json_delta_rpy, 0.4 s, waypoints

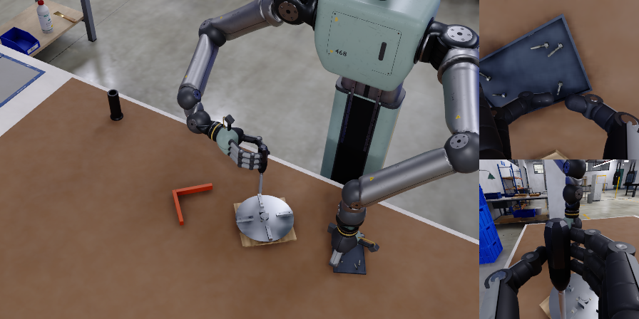R 406 -166 217, 11 99 -3, 99 -11 3, 23, tips 0 -21 145, 23 19 146, 0 19 146, -23 18 147. L 489 155 23, -4 1 -100, 100 -8 -4, 12, tips 0 16 129, 23 -99 132, 0 -14 131, -23 -103 129. Base. Camera 1499 333 1477, -61 -32 -73, -48 88 2

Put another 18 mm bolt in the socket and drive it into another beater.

{"right": {"position": {"x": -0.4, "y": 0.5, "z": -8.1}, "rotation": {"roll": 0.1, "pitch": 0.0, "yaw": 0.0}, "grip": 0.06, "thumb": {"thumb_x": 0.0, "thumb_y": 27.7, "thumb_z": -12.9}, "index": {"index_x": 0.0, "index_y": -14.3, "index_z": -5.1}, "middle": {"middle_x": 0.0, "middle_y": -12.3, "middle_z": -4.2}, "ring": {"ring_x": 0.0, "ring_y": -14.4, "ring_z": -5.0}}, "left": {"position": {"x": 0.3, "y": -0.1, "z": 0.3}, "thumb": {"thumb_x": 0.0, "thumb_y": 0.1, "thumb_z": -0.1}, "index": {"index_x": 0.0, "index_y": -4.0, "index_z": -4.2}, "middle": {"middle_x": 0.0, "middle_y": 0.1, "middle_z": 0.3}, "ring": {"ring_x": 0.0, "ring_y": 0.5, "ring_z": 0.7}}, "base": {"forward": 0.0, "left": 0.1, "turn_left": 0.0}}
